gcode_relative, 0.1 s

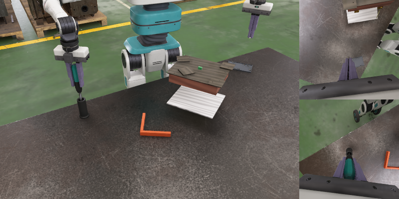R 428 -511 186, 0 0 -100, 49 87 0, 27. L 399 390 263, 0 1 -100, -76 -65 -1, 2. Base. Camera 1434 -548 802, -76 28 -59, 34 94 0

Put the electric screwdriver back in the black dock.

T1 G91 G1 X0.2 Y-0.1 Z-10.0 A0.0 B0.0 C0.0 S0.1
T2 G91 G1 X0.0 Y0.0 Z0.0 A0.0 B0.0 C0.0 S0.1
